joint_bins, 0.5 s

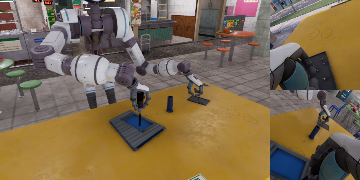R joints 93 26 -87 78 111 -65 -61, 712 37 944, -3 -2 -100, -26 97 -1, 23, tips 21 31 153, 35 71 154, 8 78 153. L joints 8 25 29 105 24 -69 17, 532 614 790, 8 -9 -99, -83 -56 -2, 0, tips 24 -43 133, 27 -73 136, 9 -54 93. Torso joints 518. Base. Camera 1529 -368 1458, -83 38 -42, 43 90 -3

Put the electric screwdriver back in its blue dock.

134 130 128 133 130 127 133 17 128 128 128 128 128 128 128 128 128 128 128 128 128 128 128 128 0 128 128 128 128 128 128 128 128 128 128 128 128 128
